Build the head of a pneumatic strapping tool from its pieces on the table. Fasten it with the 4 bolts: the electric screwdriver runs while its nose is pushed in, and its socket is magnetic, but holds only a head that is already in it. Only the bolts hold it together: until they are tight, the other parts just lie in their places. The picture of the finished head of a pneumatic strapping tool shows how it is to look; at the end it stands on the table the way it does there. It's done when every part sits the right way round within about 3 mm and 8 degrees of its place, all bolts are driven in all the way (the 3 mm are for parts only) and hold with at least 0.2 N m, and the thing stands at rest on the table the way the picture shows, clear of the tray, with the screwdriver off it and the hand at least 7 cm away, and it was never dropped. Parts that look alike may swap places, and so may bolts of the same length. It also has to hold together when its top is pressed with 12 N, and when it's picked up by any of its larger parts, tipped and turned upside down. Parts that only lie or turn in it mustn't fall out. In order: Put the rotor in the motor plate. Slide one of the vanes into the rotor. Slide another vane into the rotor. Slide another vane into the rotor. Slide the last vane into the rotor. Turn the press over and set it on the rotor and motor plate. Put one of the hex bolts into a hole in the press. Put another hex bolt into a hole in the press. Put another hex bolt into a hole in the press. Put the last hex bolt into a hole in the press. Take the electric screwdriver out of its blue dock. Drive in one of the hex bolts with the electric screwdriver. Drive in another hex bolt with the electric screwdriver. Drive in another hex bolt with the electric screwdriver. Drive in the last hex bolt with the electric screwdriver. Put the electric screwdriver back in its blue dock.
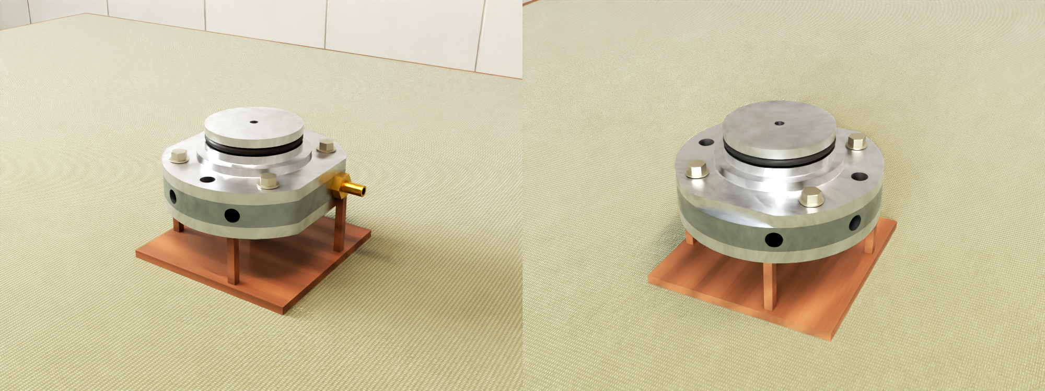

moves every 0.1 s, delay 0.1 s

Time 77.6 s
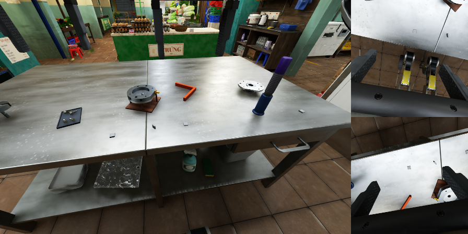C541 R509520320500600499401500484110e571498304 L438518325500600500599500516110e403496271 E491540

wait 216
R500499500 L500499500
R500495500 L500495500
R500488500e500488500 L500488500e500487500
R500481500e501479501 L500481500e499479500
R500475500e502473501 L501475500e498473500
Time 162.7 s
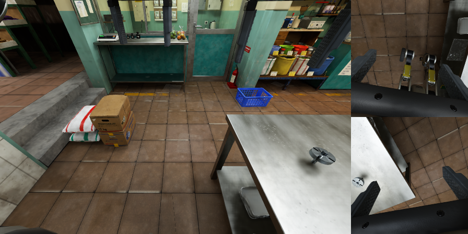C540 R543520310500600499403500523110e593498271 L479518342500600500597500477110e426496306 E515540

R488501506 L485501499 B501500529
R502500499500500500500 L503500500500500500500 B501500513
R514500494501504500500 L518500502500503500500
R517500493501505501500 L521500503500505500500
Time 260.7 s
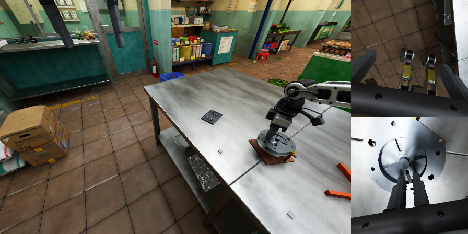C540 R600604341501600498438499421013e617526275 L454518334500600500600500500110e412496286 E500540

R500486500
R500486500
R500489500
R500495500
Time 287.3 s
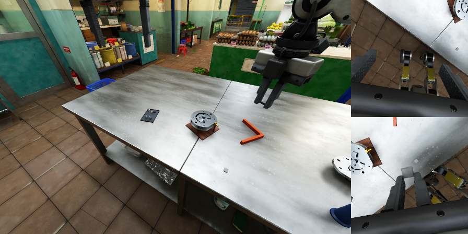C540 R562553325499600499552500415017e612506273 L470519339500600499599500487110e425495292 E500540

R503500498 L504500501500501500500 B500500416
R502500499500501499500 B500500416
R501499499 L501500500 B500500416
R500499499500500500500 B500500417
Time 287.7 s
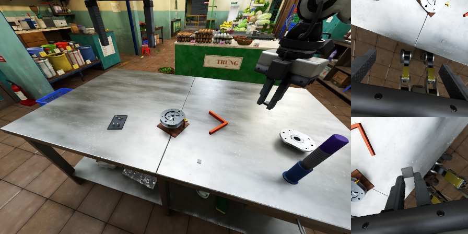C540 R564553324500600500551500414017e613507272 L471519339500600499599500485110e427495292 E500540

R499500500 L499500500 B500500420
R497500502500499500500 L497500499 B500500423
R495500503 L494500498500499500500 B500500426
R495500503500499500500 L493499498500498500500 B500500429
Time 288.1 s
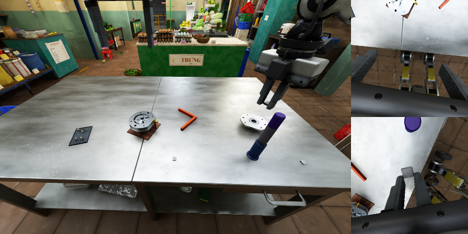C540 R563553324500600500551500414017e613507272 L471519339500600499599500485110e426495292 E500540

R495500503500498500500 L493499498 B500500434
R493500504500498500500 L493500498500498500500 B500500439
R491500505500498500500 L491500498500498500500 B500500445
R490500505500498500500 L489500497500498500500 B500500451
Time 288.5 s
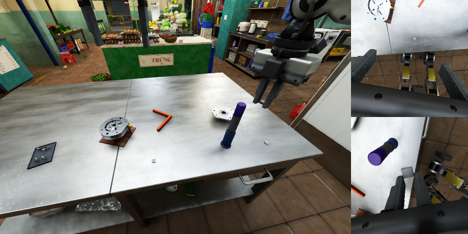C540 R561553326500600500553500415017e611506274 L468518339500600499599500488110e424495291 E500540

R490500505500497500500 L489500497500497500500 B500500457
R490499505500497500500 L488500496500497500500 B500500464
R489500506500497500500 L487500496500497500500 B500500471
R488500506500497500500 L487500496500497500500 B500500478
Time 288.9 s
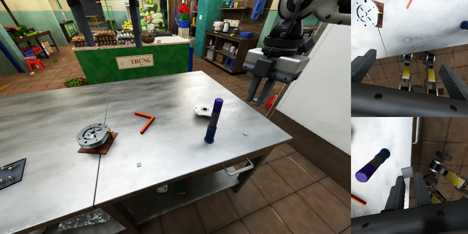C540 R557553328500600499557500418017e608505278 L463518337500600499600500492110e420496290 E500540

R487500506500497500500 L487500496500497500500 B500500485
R487500506500497500500 L487500495500497500500
R487500506500497500500 L486500495500497499500e487499492
R489500505500497500500 L488500496500497499500
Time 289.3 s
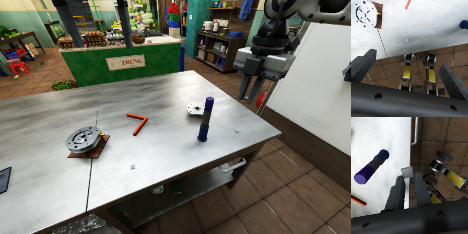C540 R551553330500600499560500420017e604504281 L458519335500600499600500497110e415496288 E500540

R493500503 L493500497500498500500
L498500498
hold
hold
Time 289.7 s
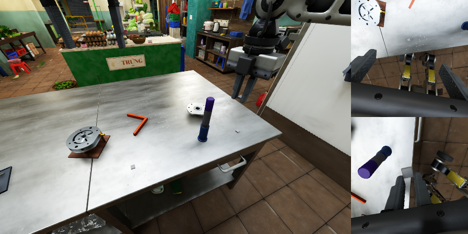C540 R548553332500600499562500422017e601504283 L454519334500600499600500499110e412496286 E500540

hold
R500500500
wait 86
L500500500500500500495
R498501500500498501500 L501503500500500499500
R494503500501494502500 L503509501500501497488e496502499
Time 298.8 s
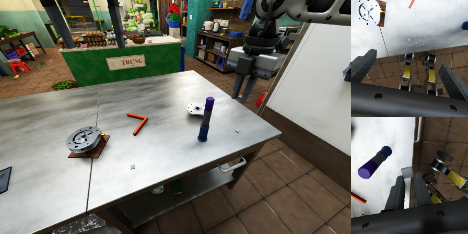C540 R548553332500600499562500422017e601504283 L454518334500600499600500499105e412496286 E500540

R486506501502487505500 L507518502499502494500e492504498
R478510503503480507500 L511528503498502490483e489508498
R472513504504474509500 L515537505498503487500
R468515504506469511500 L518544506498504485483
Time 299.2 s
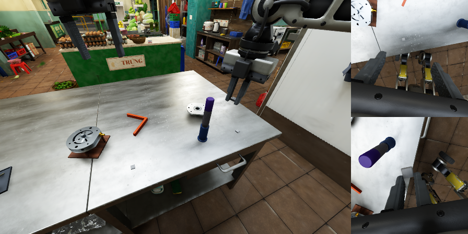C540 R543556332493600501575506435017e601506285 L457526335509600498600491497076e408498285 E500540

R465516504508467512500 L520546506498504484500
R465516504510467512500 L520546506498504483483e487530504
R465515504512467511500 L519545506498504483500
R465514504513467511500 L519545507498503483487
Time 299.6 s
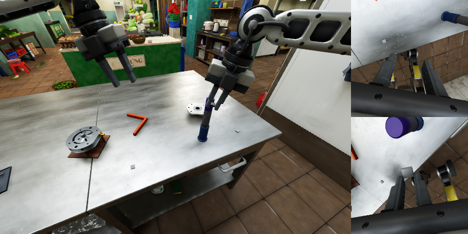C540 R528562334475597504594525478017e600513289 L466545337532595494594468492042e403510288 E500540

R465513504514468511500e495516509 L519543506499503483500
R465514504516469511500 L519541505500503483495
R465514504518469510500 L518534502500503485500
R467515504519470510500 L515526501500503487500
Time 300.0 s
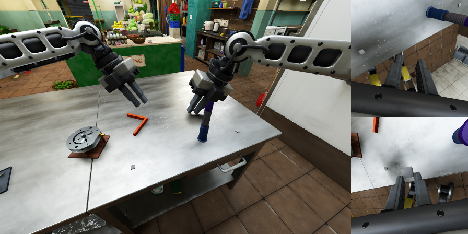C540 R511570336455589508584540536017e597524294 L475566340556582489581443488024e399528290 E500540

R467515505520471510500 L511517501500502490500
R467514504522472509500 L507509500500501494500
R468514504523473509500 L503504500500500497500
R470513503524474509500
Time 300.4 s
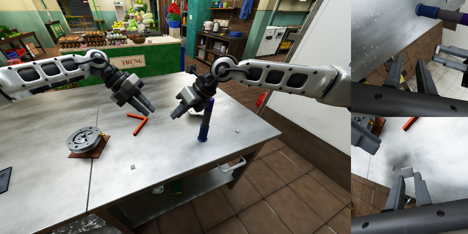C540 R498575337441580510558534574017e594531296 L479573340565575488573434486024e399533290 E500540

R476512503523477508500
R482509502521481507500
R488507501516487505500
R493504500510492503500
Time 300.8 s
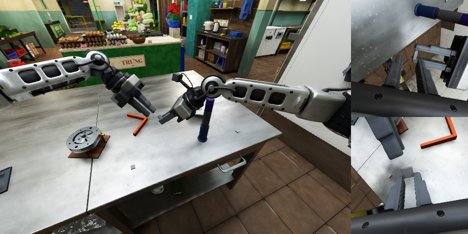C540 R488580339427568512525510596017e591541298 L479573340566574488573433486024e399533290 E500540

R496501500505496502500
R499500500502498501500
hold
hold
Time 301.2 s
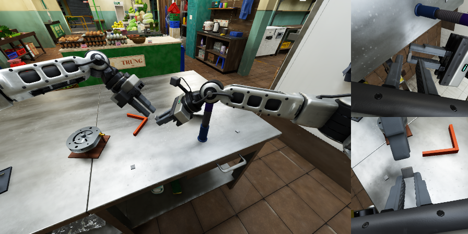C540 R485581339424564513517500599017e591544298 L479573340566574488573433486024e399533290 E500540

hold
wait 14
L501500500500500500503
L502501499
L503503499500500501492
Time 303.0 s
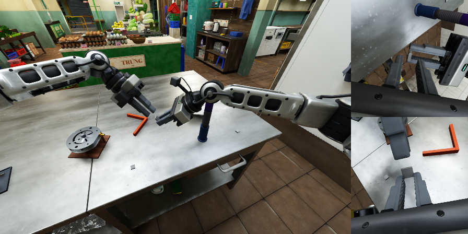C540 R486581339424564513517501599017e591544298 L479573340566574488573433486026e399533290 E500540

L505506498499500502500
L507507497499500502500
L507508497500500502500
L506507498
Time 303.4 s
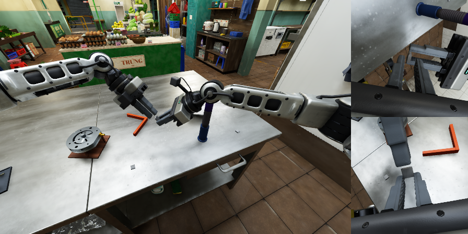C540 R486581339424564513517501599017e591544298 L481575339564575487574434487018e400533291 E500540

L504505499
L502503500499500500503
hold
L500501500500500500495
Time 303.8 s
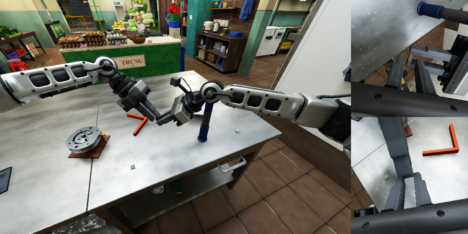C540 R486581339424564513517501599017e591544298 L483577339564576487575435487021e401534291 E500540

L500500500500500500479
hold
hold
hold
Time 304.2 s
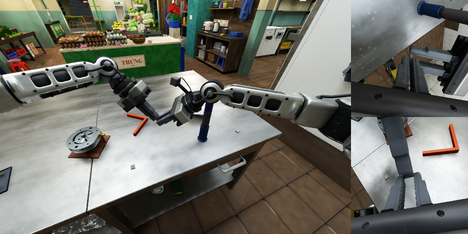C540 R486581339424564513517501598017e591544298 L483577339564576487575435487005e401534291 E500540

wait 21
R500500500500500499515
R500500500500500499511
hold
hold
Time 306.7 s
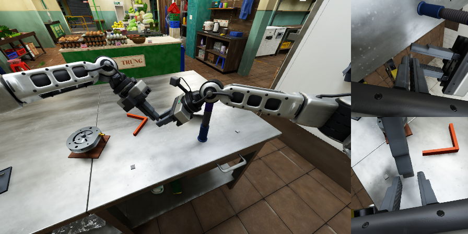C540 R486581339425565513517501598028e591544298 L483577339564576487575435487005e401534291 E500540

hold
R503499499 L498498500
R507498498 L494496501500500501500
R516496494499500496500 L487496502500498503500
R525496490498500491500e514483494 L479498503499496505500e492491493
R534499484497500485500 L468502503498492508500
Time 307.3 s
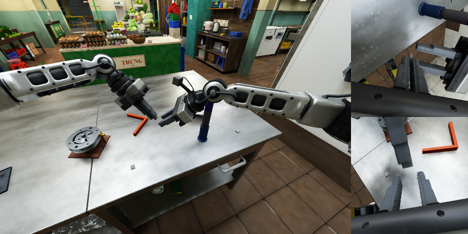C540 R489580337426566513517501598028e593543296 L480576339562577488576436488005e400533291 E500540

R542503479496500479500 L459506504498489512500
R547505475496500474500 L452511504498487514500
R549506473495500472500 L448514505498486515500
R550505473495500471500 L447516505499485515500e486493485
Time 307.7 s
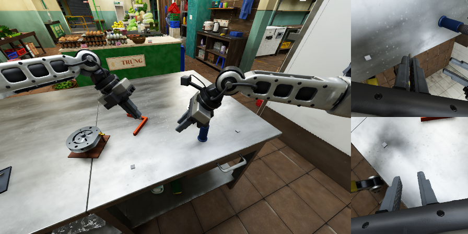C540 R506580329448585509518500598028e600532293 L464578341551586494586449502005e394529285 E500540

R548504474494500472500 L448514506500484515500
R544503477495500474500 L448512506500484515500
R537503481496499478500e499484498 L447512505501484514500
R525502487497499485500 L446512505502484514500
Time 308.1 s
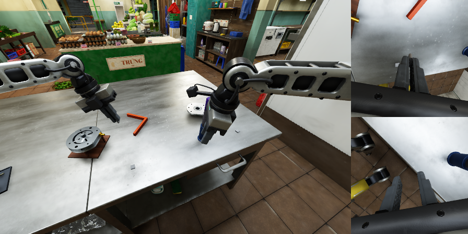C540 R529582317489599502518500598028e602522290 L438585344529596503592471527005e387527277 E500540

R514500492498500491500 L446511505503484514500
R506500496 L447511505503483513500e492498488
L448511505504483513500
L451512505505483512500
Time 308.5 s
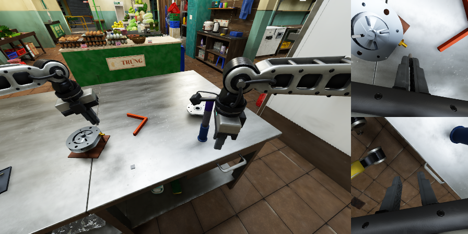C540 R534582314500600500517500598028e601520290 L418589345510599511588486546005e384526273 E500540

L456514504506484512500
L466515504506486511500
L477514504505488509500
L487510503504492506500
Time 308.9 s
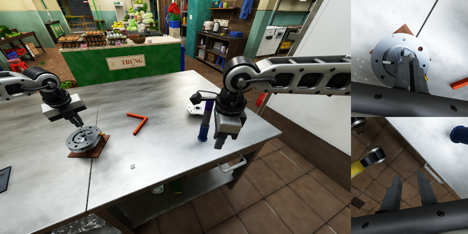C540 R534582314500600500517500598028e601520290 L399595347489598519576496565005e382528270 E500540

L495507502503495503500
hold
hold
hold
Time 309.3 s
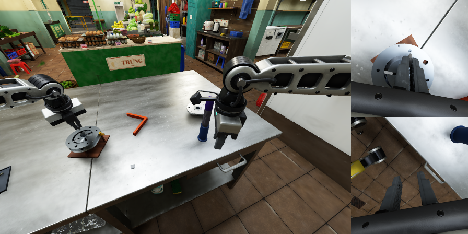C540 R534582314500600500517500598028e601520290 L396598348482596522570497571005e382529270 E500540

hold
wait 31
L500501500
L500502499
L500503498500500501500
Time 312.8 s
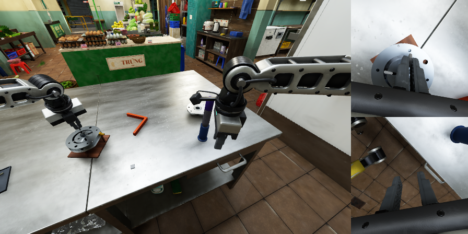C540 R534582314500600500517500598028e601520290 L396598348482596522570497571005e382529270 E500540

L501505498
L501505498
L501505498
L500505498
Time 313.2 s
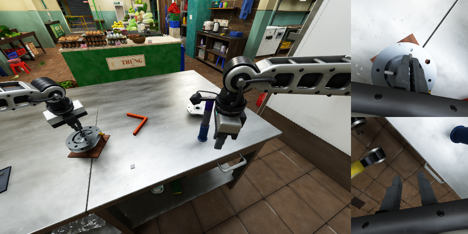C540 R534582314500600500517500598028e601520290 L396600347481596522571498571005e382529270 E500540

L500505498
L501505498
L502505499
hold
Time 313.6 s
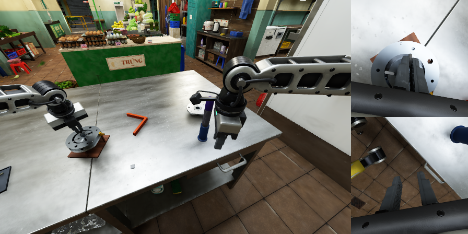C540 R534582314500600500517500598028e601520290 L396602346481596522570498571005e382530269 E500540

L503502500
L503502499
L503502498499500499500
L501501499498500498500
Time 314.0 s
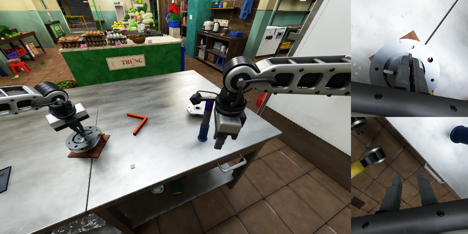C540 R534582314500600500517500598028e601520290 L397603346481596521571498571005e382530270 E500540

L500501499496500496500
L499501500494500494500
L499500501492500492500
L499500501491500491500e507498510
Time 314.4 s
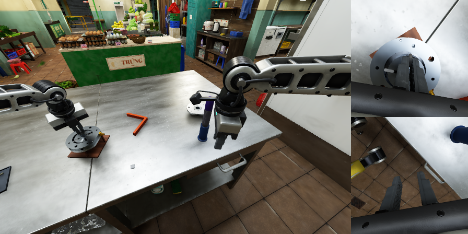C540 R534582314500600500517500598028e601520290 L397603346488598515570498571005e382530271 E500540

L499501501491500491500
L499501501493500492500
L500503501495501495500
L500503501497502498500
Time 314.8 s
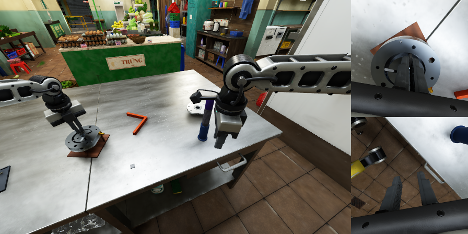C540 R534581314500600500517500598028e601520290 L397603346501600503570497571005e385530275 E500540

L500503501499502499500
hold
hold
hold
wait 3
